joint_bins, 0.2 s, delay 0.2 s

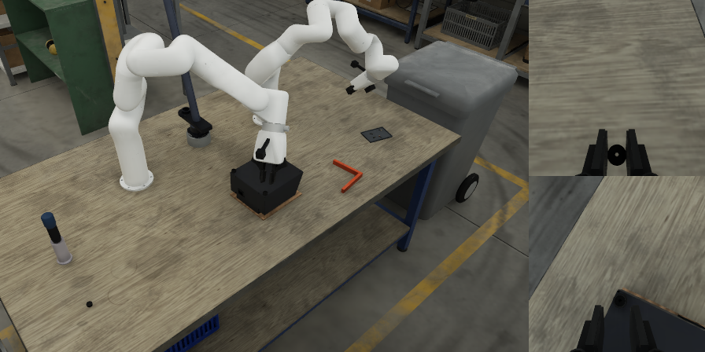R joints 49 15 -7 110 -33 62 123, 512 -63 174, 31 -40 -86, -88 -47 -9, 23. L joints -16 38 -46 114 -9 62 122, 193 757 58, -66 -3 -75, 3 100 -6, 16. Camera 1377 -846 1172, -57 50 -65, 66 76 1

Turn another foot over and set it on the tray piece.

120 109 131 148 185 97 106 83 135 117 136 131 128 152 128 30
